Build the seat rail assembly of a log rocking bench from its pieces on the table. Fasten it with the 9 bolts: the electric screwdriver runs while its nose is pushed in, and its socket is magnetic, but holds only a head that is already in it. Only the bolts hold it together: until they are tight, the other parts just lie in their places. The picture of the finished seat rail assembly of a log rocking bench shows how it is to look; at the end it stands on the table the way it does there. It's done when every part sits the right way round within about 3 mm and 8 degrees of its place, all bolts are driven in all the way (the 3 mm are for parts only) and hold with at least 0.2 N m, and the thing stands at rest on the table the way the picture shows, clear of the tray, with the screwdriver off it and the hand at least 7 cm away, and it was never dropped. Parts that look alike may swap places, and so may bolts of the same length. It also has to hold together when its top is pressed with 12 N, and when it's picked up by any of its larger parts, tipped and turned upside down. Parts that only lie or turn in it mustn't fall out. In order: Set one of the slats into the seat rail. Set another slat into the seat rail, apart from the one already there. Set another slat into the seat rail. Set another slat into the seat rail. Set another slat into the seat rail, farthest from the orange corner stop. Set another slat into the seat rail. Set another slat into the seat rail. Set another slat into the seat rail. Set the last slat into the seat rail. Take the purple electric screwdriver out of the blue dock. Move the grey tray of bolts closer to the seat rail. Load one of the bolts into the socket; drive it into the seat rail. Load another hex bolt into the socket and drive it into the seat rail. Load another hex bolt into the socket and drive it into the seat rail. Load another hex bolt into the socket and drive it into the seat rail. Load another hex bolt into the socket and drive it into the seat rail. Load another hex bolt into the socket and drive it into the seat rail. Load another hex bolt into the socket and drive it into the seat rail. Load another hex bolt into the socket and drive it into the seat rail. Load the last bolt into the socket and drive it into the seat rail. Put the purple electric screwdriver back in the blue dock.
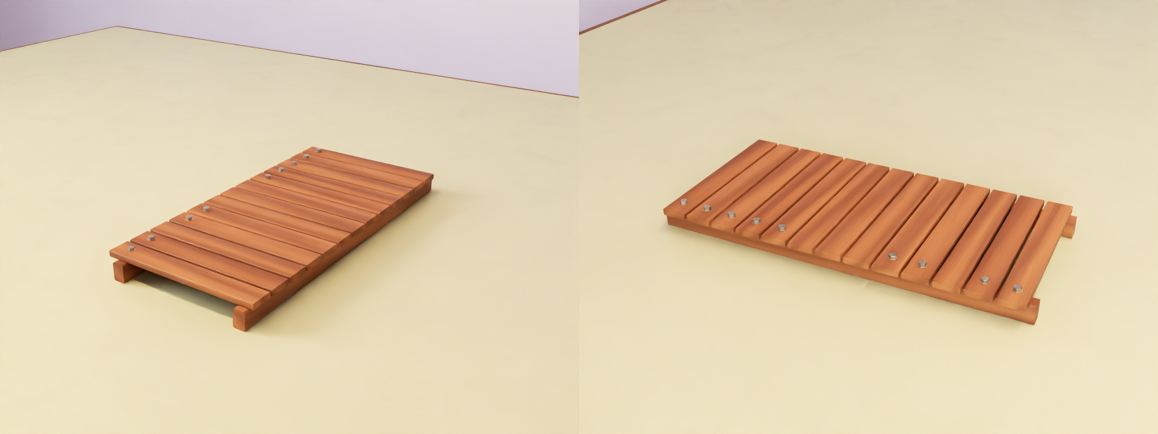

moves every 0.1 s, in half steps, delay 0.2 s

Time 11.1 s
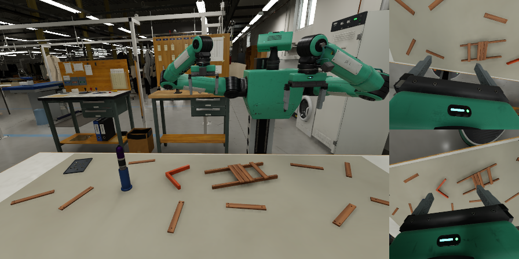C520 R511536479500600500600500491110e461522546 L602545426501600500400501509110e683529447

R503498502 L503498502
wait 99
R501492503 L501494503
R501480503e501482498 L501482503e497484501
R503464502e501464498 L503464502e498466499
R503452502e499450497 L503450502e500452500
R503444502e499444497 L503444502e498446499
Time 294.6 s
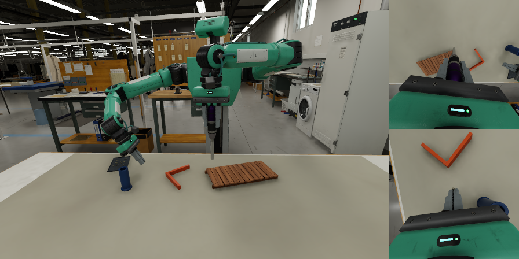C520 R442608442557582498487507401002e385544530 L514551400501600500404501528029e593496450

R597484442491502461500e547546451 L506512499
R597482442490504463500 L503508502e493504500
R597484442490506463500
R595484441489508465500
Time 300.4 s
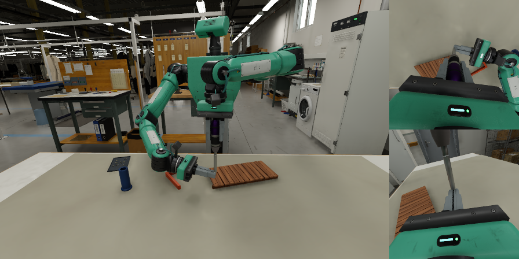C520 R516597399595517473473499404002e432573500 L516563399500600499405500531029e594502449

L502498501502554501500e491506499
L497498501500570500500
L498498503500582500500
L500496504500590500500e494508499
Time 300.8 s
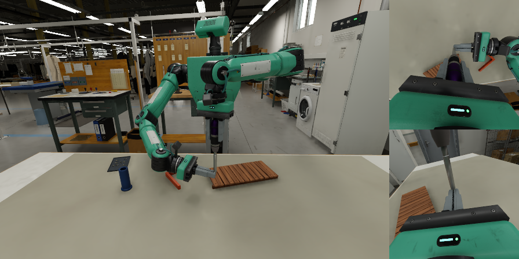C520 R517597399595516473473499404002e432573500 L516563399500600500420500560029e594503449

L502496504500594500500
L502496504500578500500
L502498504500514500500
R501498503 L501498503500450500500e490496501
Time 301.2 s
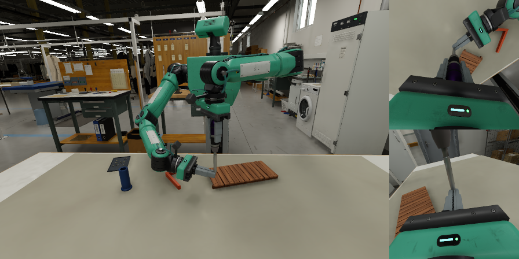C520 R516597399595516473473499404002e432573500 L515563399500600500466500594029e594504449

L501496503500416500500
L501496503500406500500
L502496501500404500500e491496499
L503498502500408500500
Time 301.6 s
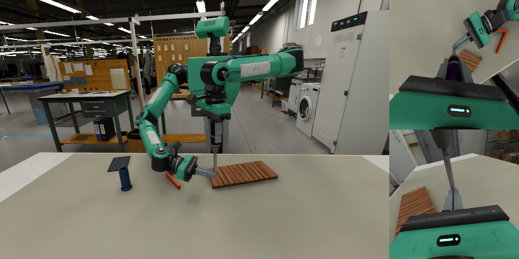C520 R516597399595516473473500404002e432573500 L516563399500600500441500581029e595503449

L503498502500418500500
L503498502500432500500e490500501
L502496501500470500500
L501496503501502498500
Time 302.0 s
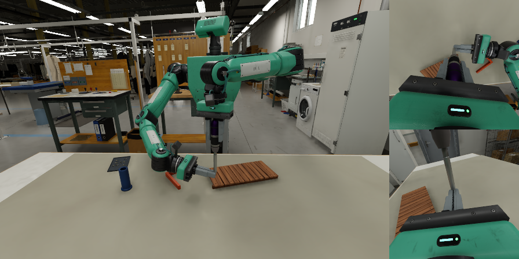C520 R516597399595516473473499404001e432573500 L516563399500600500405500530029e595502450

L501496503500510500500
hold
L502498504500502500500
hold
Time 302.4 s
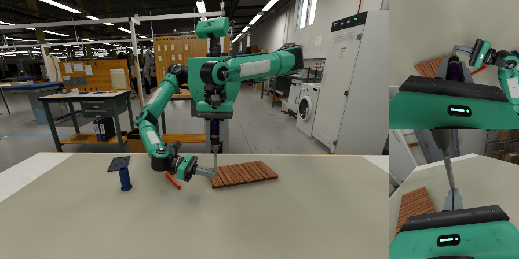C520 R516597399595516473473499404002e431574500 L516563399500600500404500526029e594502450

hold
hold
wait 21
R501498503500500500514
R501498503500500500508
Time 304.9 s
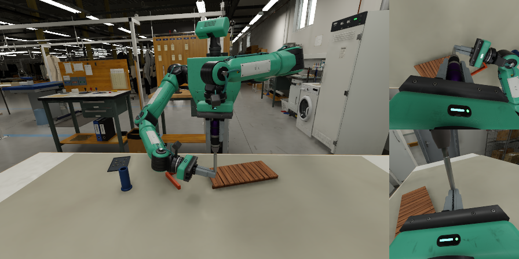C520 R516597399595516473473499404002e432574500 L516563399500600500404500527029e594502450

hold
hold
hold
hold
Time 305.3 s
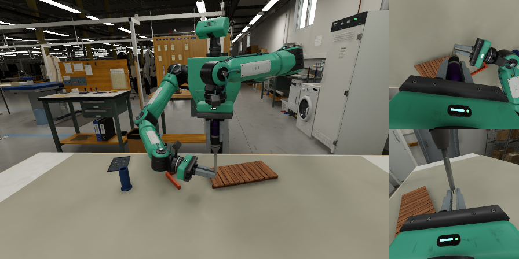C520 R516597399595516473473500404010e432574500 L516563399500600500404500527029e594502450

R495496504
R487494506e498490499
R473492509
R458490514 L501496503
R452490517 L502492504
R448488515 L503484507
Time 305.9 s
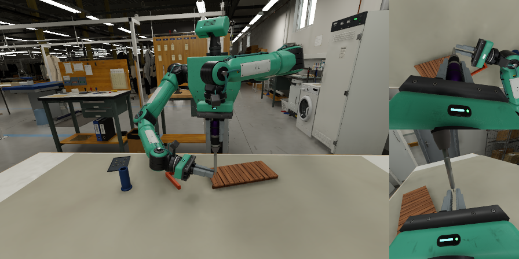C520 R512596400595516473473499404010e428572502 L516563399500600500404500527029e594501450

R468494520501496503497 L512484515500496500500
R501506529504492509500 L522494525500494500500
R532518536507488519497 L530504531500492500500
R548526544509482527500 L535510534500490500500
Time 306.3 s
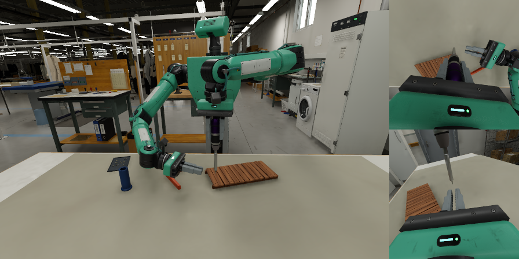C520 R504595404595518475474500403003e422571505 L517561400501600500403500525029e598500450

R553534554512478538500 L540514539500488500500
R557540564513480548500 L540518541500484500500
R556544565508484555500 L541520544500482500500
R554546562504490554500 L541520544500482500500e547502508
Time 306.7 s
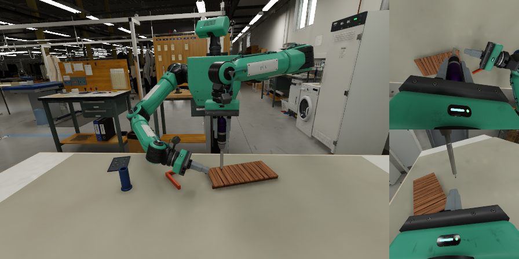C520 R514602413591541489487503401000e420562500 L525565408500600500402501517029e609501451

R542548550500496545500 L541520544502484501500
R530550535498500534500 L541522544502484501500
R515548521498502522500 L540526541501484498500
R506536509 L535526538500486500500
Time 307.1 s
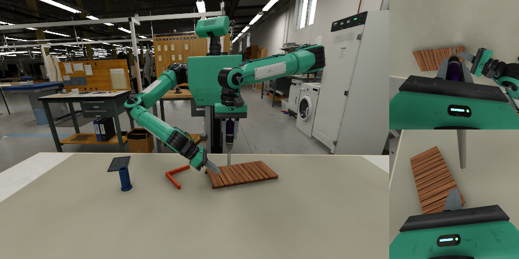C520 R524613425571570495492501400000e423551493 L533570417500600500400500505029e620502453

R500528504 L530530535500486500500e530510509
R499518502e508510498 L523532528500490500500
R501508503 L513532517501494498500
R500502500 L507530507500496500500
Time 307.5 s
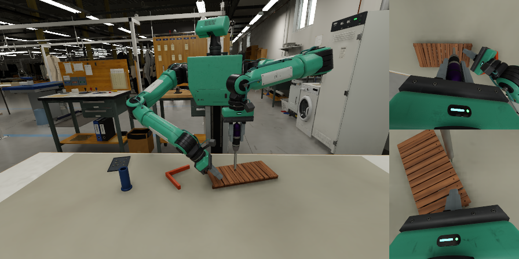C520 R525620426567574494491500400000e425553492 L541577424500600500400500494029e627504455

R501506503 L502526504
L501518503
R499506502 L499510502
L499504502
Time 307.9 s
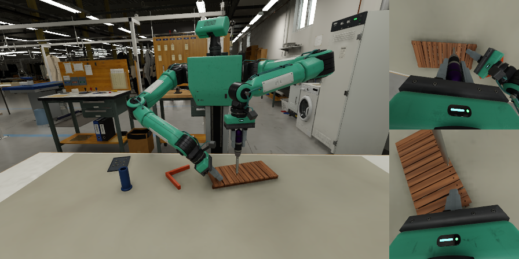C520 R526621426567574494491500400000e425553492 L542583425500600500400500492029e628506455

hold
hold
hold
hold
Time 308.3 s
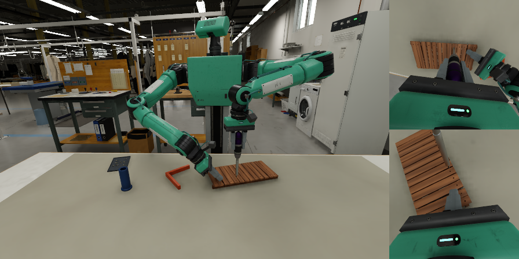C520 R525621426567574494491500400000e425553492 L542584425500600500400500492029e628507455

hold
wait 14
L499502502
L499510502
L499512502
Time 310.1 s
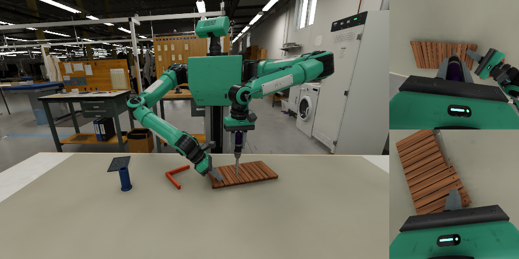C520 R525621426567574494491500400000e425553492 L542585425500600500400500492029e628507455

L499508502
L499504502
L500502500
L502500501
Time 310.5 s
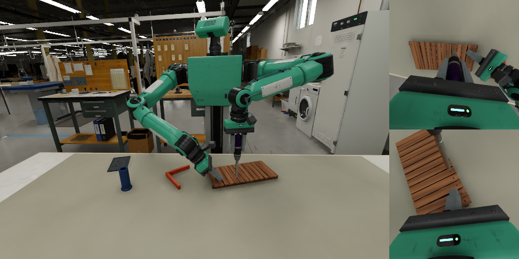C520 R525621426567574494491500400000e425553492 L542587425500600500400500492029e627509454

L501500503
hold
hold
hold
